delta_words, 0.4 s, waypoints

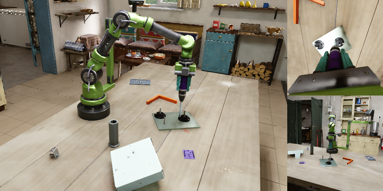R 209 424 1052, 0 100 0, 99 0 -15, 37. Camera 1361, 2 41 91, 100 -4 0

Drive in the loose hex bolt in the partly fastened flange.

R right 6 up 28 near 26 tipaway 3 cw 3 tipleft 4 close 10
